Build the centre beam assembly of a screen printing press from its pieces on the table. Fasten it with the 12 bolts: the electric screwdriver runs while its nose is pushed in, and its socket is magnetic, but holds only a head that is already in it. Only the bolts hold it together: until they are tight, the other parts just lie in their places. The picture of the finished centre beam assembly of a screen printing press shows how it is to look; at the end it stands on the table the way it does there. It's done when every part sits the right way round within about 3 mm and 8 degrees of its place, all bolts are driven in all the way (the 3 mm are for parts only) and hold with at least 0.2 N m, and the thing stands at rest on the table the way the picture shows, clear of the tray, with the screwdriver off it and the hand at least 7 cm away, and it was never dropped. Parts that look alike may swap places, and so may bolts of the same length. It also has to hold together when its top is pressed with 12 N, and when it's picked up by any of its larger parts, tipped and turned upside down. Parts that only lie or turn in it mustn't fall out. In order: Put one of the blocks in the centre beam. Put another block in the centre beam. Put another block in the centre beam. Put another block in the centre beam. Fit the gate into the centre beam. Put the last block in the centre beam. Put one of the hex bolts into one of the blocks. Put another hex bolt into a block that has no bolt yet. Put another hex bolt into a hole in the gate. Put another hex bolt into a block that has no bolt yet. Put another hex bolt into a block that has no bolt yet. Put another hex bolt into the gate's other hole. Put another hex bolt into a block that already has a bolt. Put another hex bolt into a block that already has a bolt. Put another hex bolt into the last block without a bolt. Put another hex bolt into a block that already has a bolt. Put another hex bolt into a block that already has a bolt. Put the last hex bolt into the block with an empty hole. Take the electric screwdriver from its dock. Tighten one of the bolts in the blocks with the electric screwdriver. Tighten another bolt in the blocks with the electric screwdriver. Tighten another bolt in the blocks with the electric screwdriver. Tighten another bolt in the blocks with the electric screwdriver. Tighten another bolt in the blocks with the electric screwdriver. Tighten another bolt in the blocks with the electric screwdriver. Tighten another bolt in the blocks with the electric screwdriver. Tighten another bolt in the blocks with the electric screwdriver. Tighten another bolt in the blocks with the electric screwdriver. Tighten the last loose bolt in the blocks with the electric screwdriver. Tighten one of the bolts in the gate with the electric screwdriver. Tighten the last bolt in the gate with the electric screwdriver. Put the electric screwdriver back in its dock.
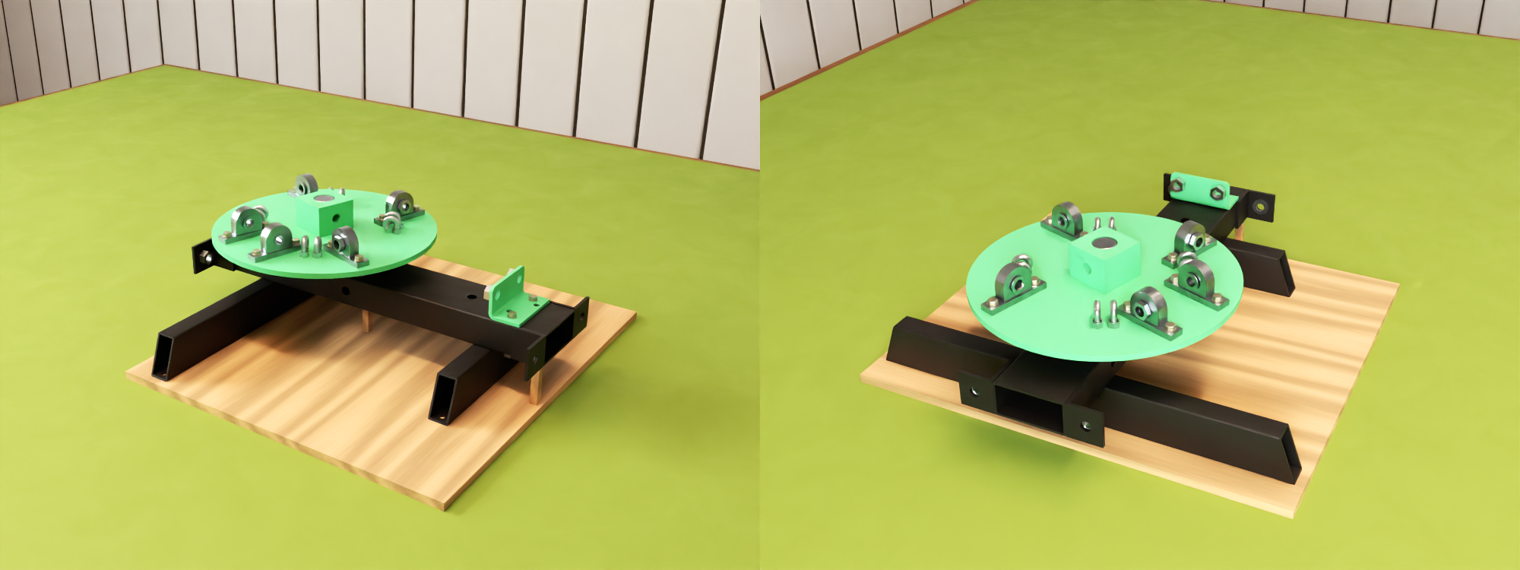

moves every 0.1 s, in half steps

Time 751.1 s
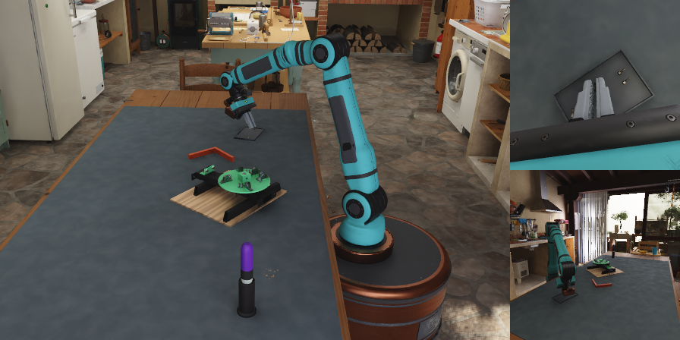C526 R497704787542584467440499420006

R493468386519428529500
R493468379516426530500
R492472375511426533500
R489474371507428534500
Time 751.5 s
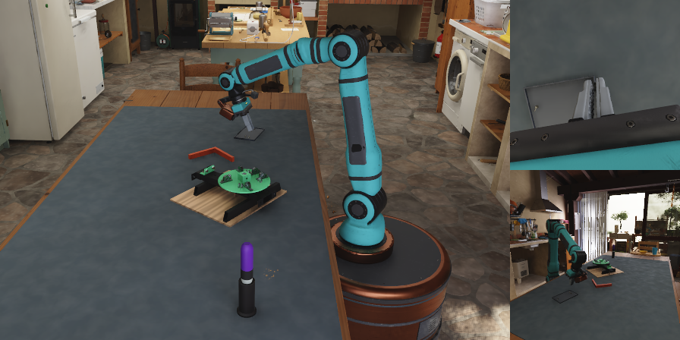C526 R496700768536593492478500402006

R490474370503428534500
R490474368500430535500
R491474364496428534500
R493476362493428534500
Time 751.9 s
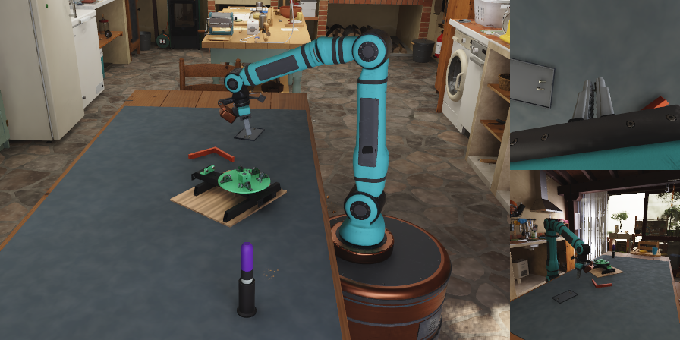C526 R494696746519598504519500402006

R491476359487428533500
R491474360484430531500
R490476362481430529500
R490476364480430528500
